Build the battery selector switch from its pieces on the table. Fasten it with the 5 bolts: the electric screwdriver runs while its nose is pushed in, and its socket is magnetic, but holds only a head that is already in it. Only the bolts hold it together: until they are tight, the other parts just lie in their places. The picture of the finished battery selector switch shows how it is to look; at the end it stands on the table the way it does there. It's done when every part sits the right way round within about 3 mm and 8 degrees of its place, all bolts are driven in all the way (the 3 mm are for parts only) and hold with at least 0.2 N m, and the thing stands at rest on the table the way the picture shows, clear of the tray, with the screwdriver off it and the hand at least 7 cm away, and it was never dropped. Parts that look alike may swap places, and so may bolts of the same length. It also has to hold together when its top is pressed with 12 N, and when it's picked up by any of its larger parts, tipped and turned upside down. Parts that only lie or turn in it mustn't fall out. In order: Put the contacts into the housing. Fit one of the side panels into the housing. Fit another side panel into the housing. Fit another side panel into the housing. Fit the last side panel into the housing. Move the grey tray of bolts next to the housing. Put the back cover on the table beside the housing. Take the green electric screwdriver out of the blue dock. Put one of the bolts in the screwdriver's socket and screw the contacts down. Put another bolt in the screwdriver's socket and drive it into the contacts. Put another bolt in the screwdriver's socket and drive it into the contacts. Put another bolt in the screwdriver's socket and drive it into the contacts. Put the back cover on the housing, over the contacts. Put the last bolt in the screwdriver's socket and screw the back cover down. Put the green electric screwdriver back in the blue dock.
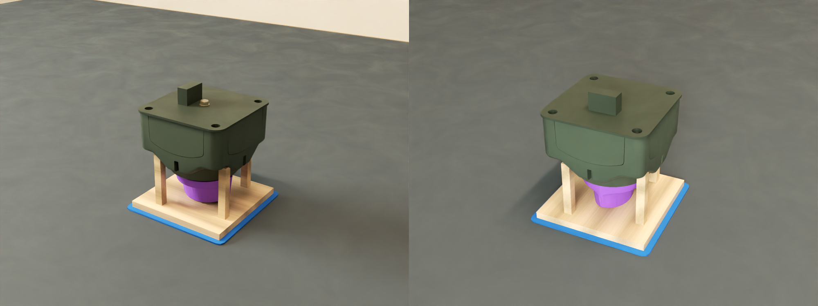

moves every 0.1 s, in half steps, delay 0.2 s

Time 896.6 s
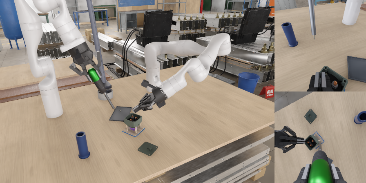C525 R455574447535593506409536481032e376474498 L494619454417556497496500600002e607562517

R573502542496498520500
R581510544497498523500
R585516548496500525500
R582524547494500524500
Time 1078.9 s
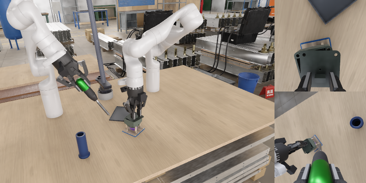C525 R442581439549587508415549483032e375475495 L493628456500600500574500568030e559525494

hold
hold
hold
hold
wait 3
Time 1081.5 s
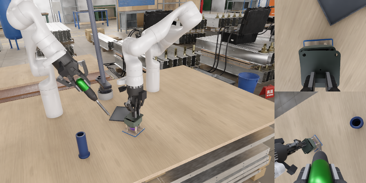C525 R442581439549587508415549483032e375475495 L493627456500600500562500578017e557522495

L500494496
L500494496
L500496496e504504497
L501498498
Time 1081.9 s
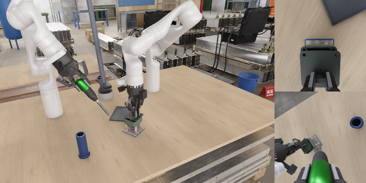C525 R442581439549587508415549483032e375475495 L494625455500600500559500581017e557521496

hold
L501498498
hold
hold
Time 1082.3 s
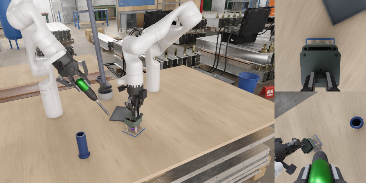C525 R442581439549587508415549483032e375475495 L494625455500600500559500581017e557522495

hold
hold
hold
hold
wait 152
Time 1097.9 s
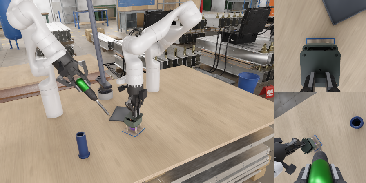C525 R442581439549587508415549483032e375475495 L494625455500600500559500581017e557522495

hold
hold
hold
hold
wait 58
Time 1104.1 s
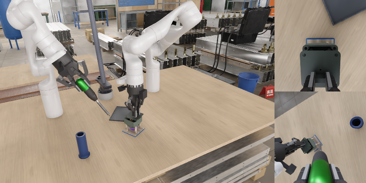C525 R442581439549587508415549483032e375475495 L494625455500600500559500581017e557522495

hold
hold
hold
hold
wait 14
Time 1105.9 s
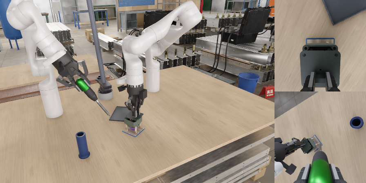C525 R442581439549587508415549483032e375475495 L494625455500600500559500581017e557522495

hold
hold
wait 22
L496504503499500502500
L494506506
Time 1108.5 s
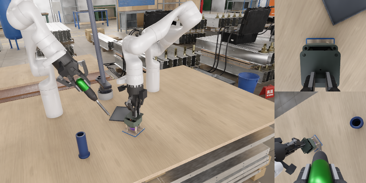C525 R442581439549587508415549483032e375475495 L494625455500600500559500581017e557522495

L494508506499500502500
L495506502498500504500
L497506501
L498508504
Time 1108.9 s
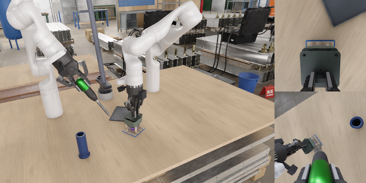C525 R442581439549587508415549483032e375475495 L493626456499600499559501581017e557522496

L498508504
L499506502
L500504500
L500504500
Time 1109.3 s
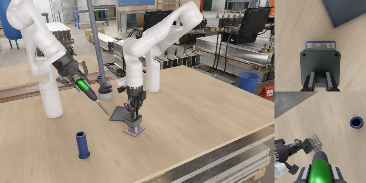C525 R442581439549587508415549483032e375475495 L492628456498600499559502581017e558522495

hold
hold
hold
hold
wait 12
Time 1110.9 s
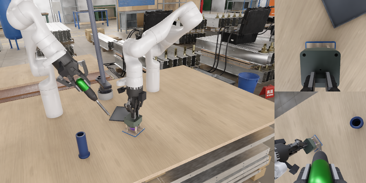C525 R442581439549587508415549483032e375475495 L492628456498600499559502581017e558523495

hold
hold
hold
hold
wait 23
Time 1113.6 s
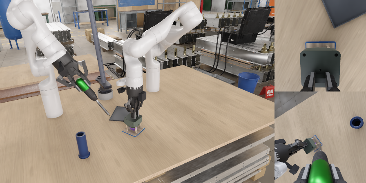C525 R442581439549587508415549483032e375475495 L492628456498600499559502581017e558523495

hold
hold
hold
hold
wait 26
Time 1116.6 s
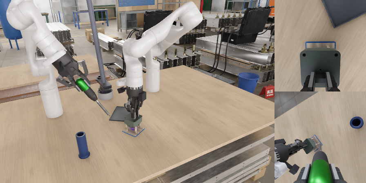C525 R442581439549587508415549483032e375475495 L492628456498600499559502581017e558523495

hold
hold
hold
hold
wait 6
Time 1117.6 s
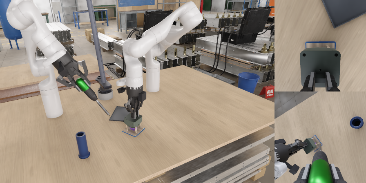C525 R442581439549587508415549483032e375475495 L492628456498600499559502581017e558523495

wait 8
L498502499
hold
L498504499
hold
hold
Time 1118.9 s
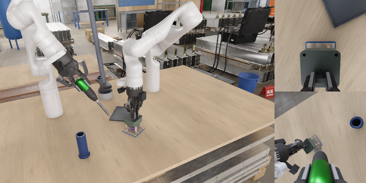C525 R442581439549587508415549483032e375475495 L492628456498600499559502581017e558523495

L500506500
hold
hold
hold
hold
